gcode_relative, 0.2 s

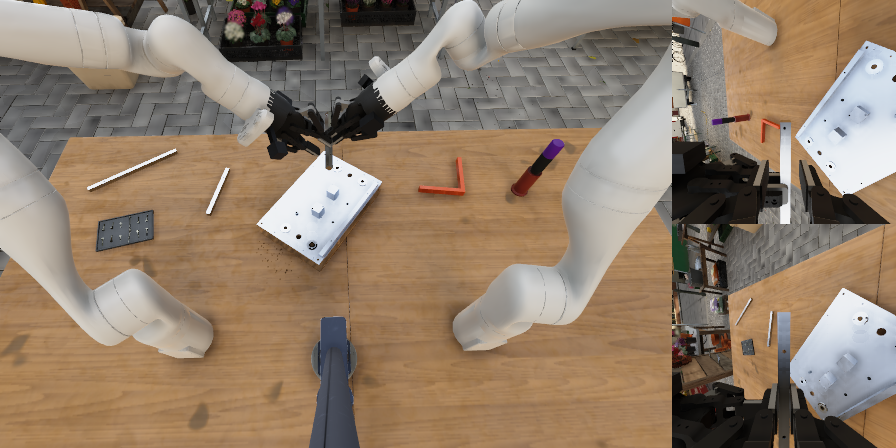R 440 -14 265, 0 71 -71, 0 -71 -71, 10. L 404 27 276, 1 -71 -71, 0 71 -71, 32. Camera -94 -2 808, 49 -1 -87, -2 -100 0

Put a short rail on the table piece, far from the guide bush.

T1 G91 G1 X0.0 Y-0.9 Z0.8 A0.0 B0.0 C0.0 S0.0
T2 G91 G1 X1.7 Y25.0 Z12.6 A0.5 B1.6 C1.7 S32.3
